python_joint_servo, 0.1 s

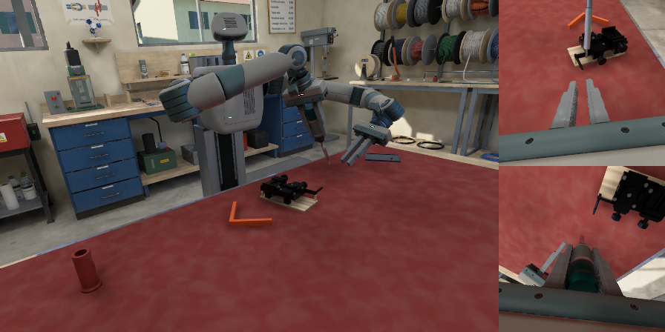R joints 91 27 -74 101 -83 83 -38, 600 -4 241, 5 40 -92, -92 -35 -20, 34. L joints 72 46 -77 89 -54 63 -58, 625 122 115, -11 -80 -59, -99 3 15, 17. Torso joints 615. Base. Camera 1245 -705 481, -79 51 -35, 57 82 -7
right.servo_j([1.587, 0.480, -1.290, 1.770, -1.443, 1.442, -0.666])
right.gripper.move(0.034)
left.servo_j([1.262, 0.808, -1.348, 1.561, -0.936, 1.097, -1.014])
left.gripper.move(0.017)
torso.move(0.615)
base.move(0.000, 0.000, 0.000)

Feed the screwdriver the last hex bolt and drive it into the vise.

right.servo_j([1.598, 0.506, -1.287, 1.819, -1.402, 1.508, -0.833])
right.gripper.move(0.000)
left.servo_j([1.346, 0.882, -1.453, 1.607, -0.964, 1.086, -0.622])
